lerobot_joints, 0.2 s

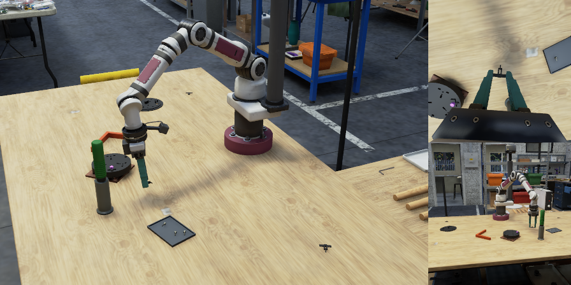R joints -21 51 78 -13 66 16, 432 184 819, -10 3 -99, 27 96 0, 29. Camera 764 1471 1605, -35 -82 -45, -92 40 -1
{"j1.pos": -20.9, "j2.pos": 51.5, "j3.pos": 77.5, "j4.pos": -12.9, "j5.pos": 65.7, "j6.pos": 15.8, "grip.pos": 37}

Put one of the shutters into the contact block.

{"j1.pos": -16.4, "j2.pos": 49.4, "j3.pos": 75.9, "j4.pos": -15.7, "j5.pos": 69.3, "j6.pos": 3.8, "grip.pos": 0}
